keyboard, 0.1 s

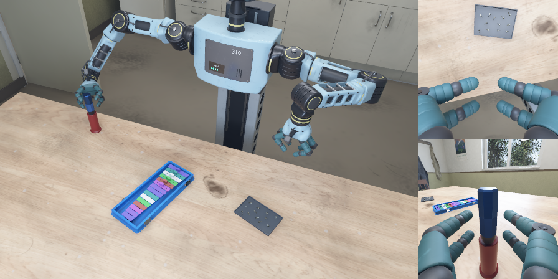R -491 847 1167, 22 6 -97, -97 0 -22, 46, tips 19 -31 131, 19 31 131, -19 31 131, -19 -31 131. L 294 756 787, 0 100 0, -82 0 58, 23, tips 19 20 109, 19 -20 109, -19 -20 109, -19 20 109. Base. Camera 987, 2 67 74, 100 -3 0

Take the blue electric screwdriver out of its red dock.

R> d1 s4 x3 thumb 0 2 0 index 0 -3 0 middle 0 -2 0 ring 0 3 0
